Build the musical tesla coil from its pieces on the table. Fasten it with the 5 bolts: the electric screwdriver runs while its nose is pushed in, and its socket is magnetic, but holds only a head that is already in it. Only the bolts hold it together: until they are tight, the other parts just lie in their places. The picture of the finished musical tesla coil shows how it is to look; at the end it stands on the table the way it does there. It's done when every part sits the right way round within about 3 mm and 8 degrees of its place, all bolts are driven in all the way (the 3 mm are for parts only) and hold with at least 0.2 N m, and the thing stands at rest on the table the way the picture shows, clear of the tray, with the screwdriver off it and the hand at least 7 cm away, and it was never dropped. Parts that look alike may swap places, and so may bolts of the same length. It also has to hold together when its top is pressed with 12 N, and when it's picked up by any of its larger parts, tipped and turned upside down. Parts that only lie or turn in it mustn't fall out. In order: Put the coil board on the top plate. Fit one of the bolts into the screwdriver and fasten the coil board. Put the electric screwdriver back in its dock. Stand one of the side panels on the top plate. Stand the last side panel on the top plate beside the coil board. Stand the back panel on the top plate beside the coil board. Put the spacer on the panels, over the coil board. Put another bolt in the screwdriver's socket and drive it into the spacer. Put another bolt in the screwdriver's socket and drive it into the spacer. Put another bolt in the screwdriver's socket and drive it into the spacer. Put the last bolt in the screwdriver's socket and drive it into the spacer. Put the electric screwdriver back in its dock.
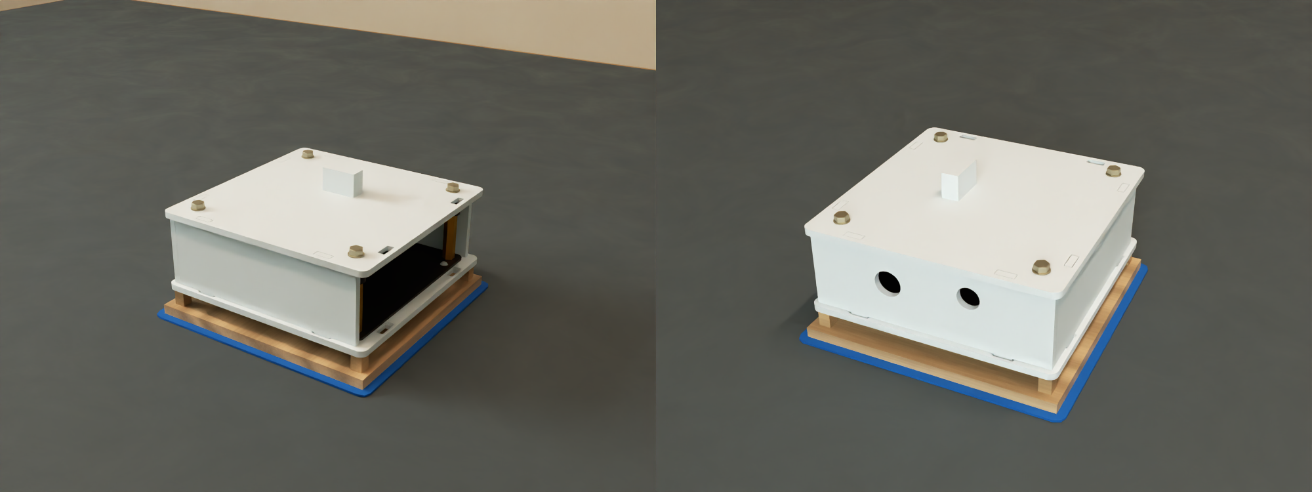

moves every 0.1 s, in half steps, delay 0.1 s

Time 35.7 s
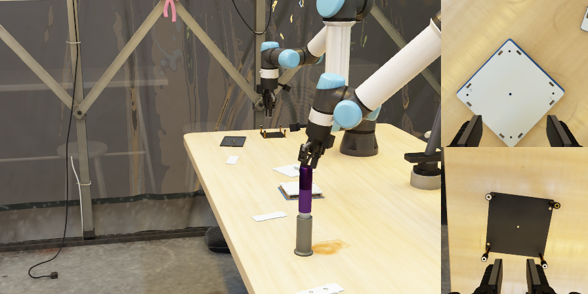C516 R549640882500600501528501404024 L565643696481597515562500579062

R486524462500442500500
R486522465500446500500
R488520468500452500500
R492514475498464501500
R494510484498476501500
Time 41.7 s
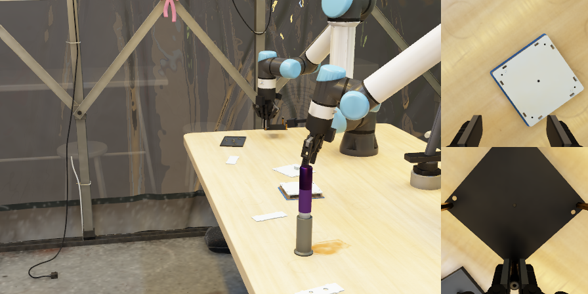C516 R545647862499600501573501432007 L563634682481598511543499590062

R501498399500528500500 L485448415496458495500
R501498397498528501500 L486450412496458495500
R502500398497528500500 L487454414496458498500
R503500395497528500500 L486456410496458498500
R502498398498528501500 L487458408496458498500
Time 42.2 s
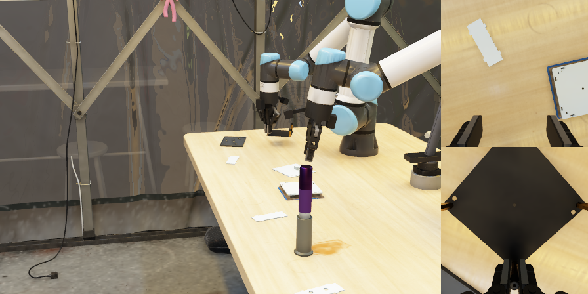C516 R545646834500600501552501415007 L559621659481598501504499600062

R503498395498528501500 L486460404494458500500
R501498397497528500500 L488462405496458501500
R501498399497528500500 L486466407496458501500
R500498398497528500500 L485468405496458501500
R501498397497528500500 L486472404497458503500
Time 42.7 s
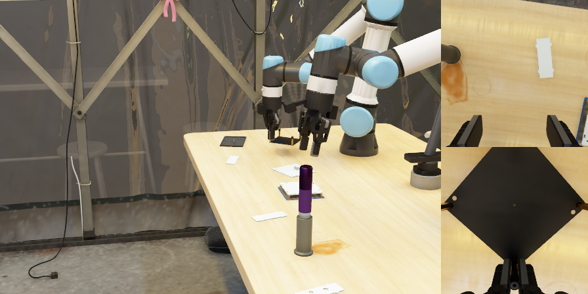C516 R546646805499600501528501404007 L556610633482598492465501594062

R503498395497528500500 L486474404495458504500
R501498394498528501500 L486476404494458505500
R501500394497528500500 L486480404495460507500
R501498397497528500500 L486480410495464507500
R501498397497528500500 L487482419497466505500
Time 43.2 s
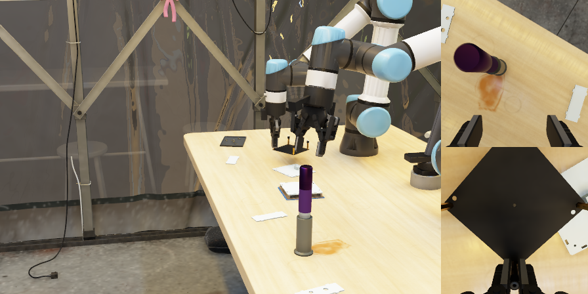C516 R546645777499600501501501400007 L552603607483597483432501573062

R501498397497528500500 L490486442498474504500
R501500397497528500500 L494492463497484503500
R500500395497528500500 L497496479
R500498395497526500500 L499500493498498501500
R501498397498526501500 L500500500
